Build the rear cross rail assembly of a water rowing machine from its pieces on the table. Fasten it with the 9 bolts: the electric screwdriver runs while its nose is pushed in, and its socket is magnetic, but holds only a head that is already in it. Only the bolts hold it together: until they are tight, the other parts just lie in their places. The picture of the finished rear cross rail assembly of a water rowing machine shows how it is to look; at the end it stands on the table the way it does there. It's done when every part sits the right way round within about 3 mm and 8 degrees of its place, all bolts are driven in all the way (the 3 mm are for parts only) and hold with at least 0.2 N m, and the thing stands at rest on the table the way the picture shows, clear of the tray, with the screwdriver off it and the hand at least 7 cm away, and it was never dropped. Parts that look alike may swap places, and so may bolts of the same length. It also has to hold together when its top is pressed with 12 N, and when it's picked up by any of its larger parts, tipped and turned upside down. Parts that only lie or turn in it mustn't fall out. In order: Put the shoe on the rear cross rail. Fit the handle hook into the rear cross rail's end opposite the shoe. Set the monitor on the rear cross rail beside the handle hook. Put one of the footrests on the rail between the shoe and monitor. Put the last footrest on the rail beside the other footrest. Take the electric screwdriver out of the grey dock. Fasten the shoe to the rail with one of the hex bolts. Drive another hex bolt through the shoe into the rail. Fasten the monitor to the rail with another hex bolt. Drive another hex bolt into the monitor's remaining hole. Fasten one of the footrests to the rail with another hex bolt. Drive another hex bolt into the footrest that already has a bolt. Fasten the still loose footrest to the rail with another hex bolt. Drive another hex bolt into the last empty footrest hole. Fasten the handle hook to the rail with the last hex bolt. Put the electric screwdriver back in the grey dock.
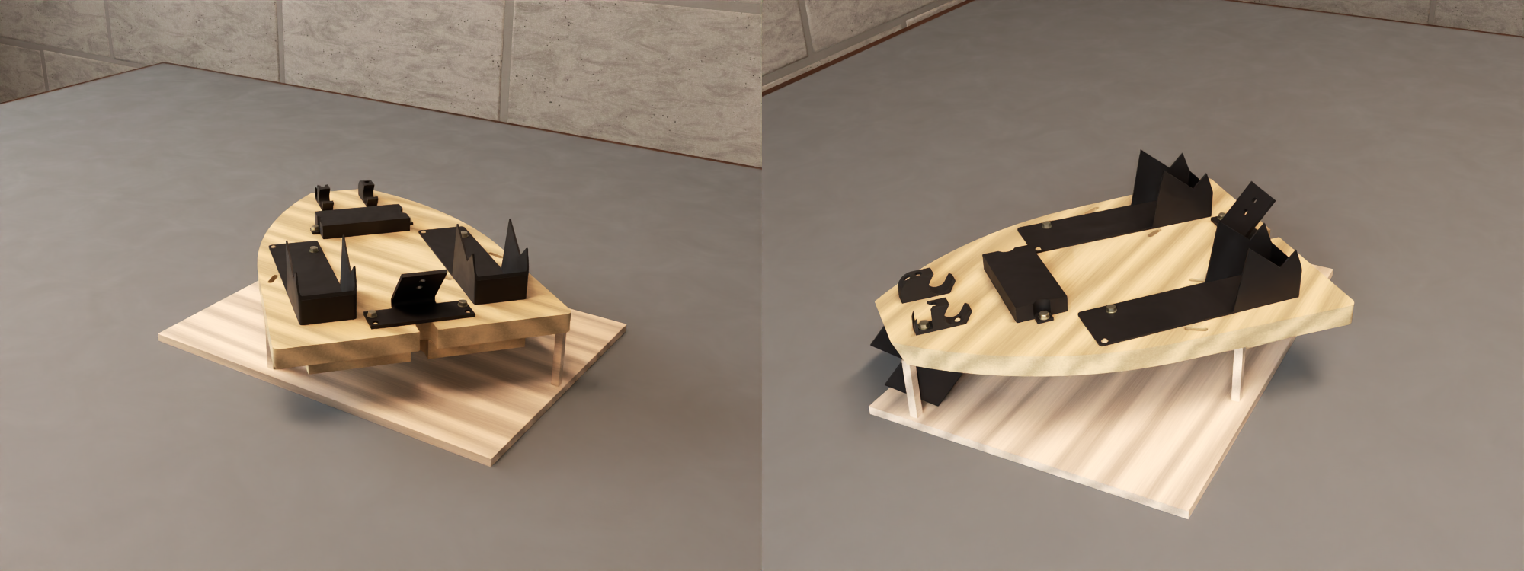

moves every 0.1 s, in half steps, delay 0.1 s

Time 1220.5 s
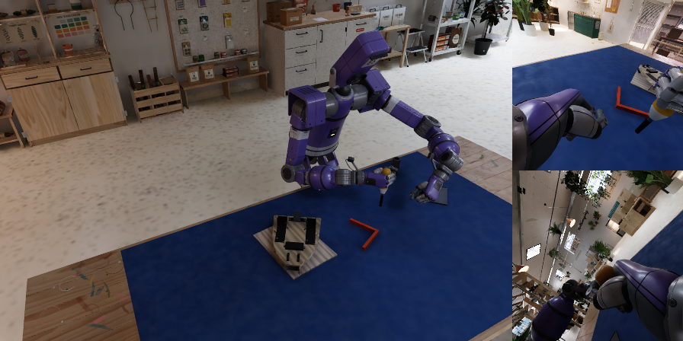C533 R638723572590495543543497410000t536563603i520535570m505534569r491532564e533752621 L655751558439574528520480596000t535435602i521458564m505460564r490462558e695708642

B500509500
L502500501 B500513500
Rm501511492 B500516500
B500519500
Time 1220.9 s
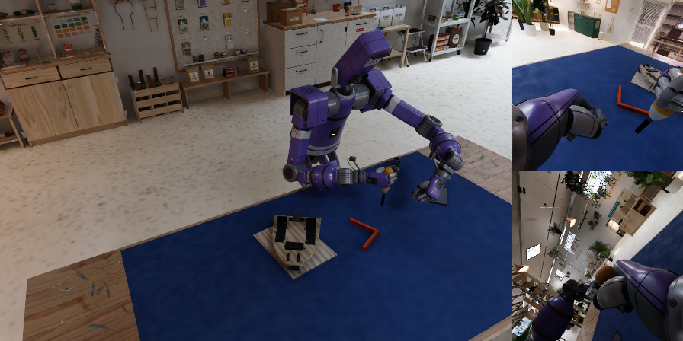C533 R641723573590495543543497410000t536563603i520535570m505534569r491532564e536752623 L658751560439574528520480596000t535435602i521458564m505460564r490462558e698708643

B501522499
B501526499
B500529500
B500532500
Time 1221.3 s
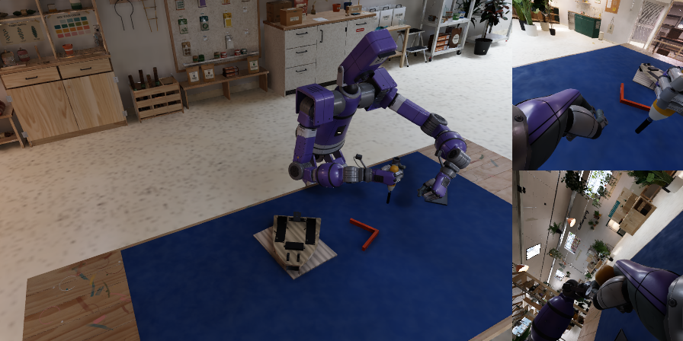C533 R649723577590495543543497410000t536563603i520536570m506534569r491532564e544752627 L666751563439574528520480596000t535435602i521458564m505460564r490462558e706708647

Rm500510492 B500534500
B501535499
Rm499510492 B501537499
B501539499
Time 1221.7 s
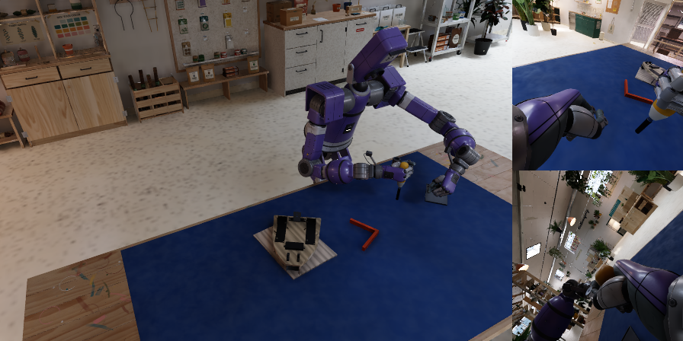C533 R662723583590495543543497410000t536563603i520536570m506534569r491532564e556752633 L678751569439574528520480596000t535435602i521458564m505460564r490462558e718708653

B500540500
B500540500
B500541500
B500540499
